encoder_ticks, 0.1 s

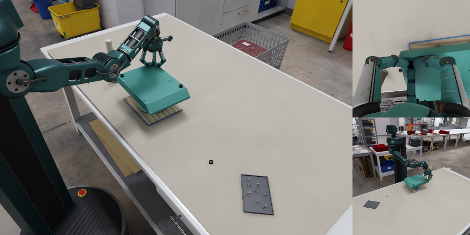R joints -76 62 52 22 -79 148, 190 622 129, 0 0 -100, 35 -94 0, 11, tips 0 -15 135, 12 7 134, -11 6 134. Torso joints 546. Base. Camera 717 -390 813, -28 69 -67, 93 38 1
1180,2748,2637,2296,1148,3736,11,0,-15,135,12,7,134,-11,6,134,546,0,0,2048

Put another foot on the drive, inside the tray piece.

1180,2748,2637,2296,1148,3736,13,0,-17,135,13,7,134,-13,7,134,546,0,0,2048
